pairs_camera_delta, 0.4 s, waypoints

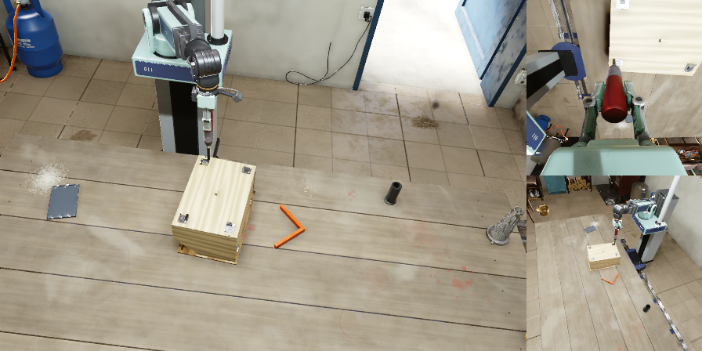R -178 -173 1459, -7 65 75, -8 75 -66, 31. Base. Camera 1339, 8 -65 -75

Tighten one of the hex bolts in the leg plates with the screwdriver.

position x=+1 y=+0 z=+1 rotation rx=+0.0 ry=+0.1 rz=+0.0 grip=-10
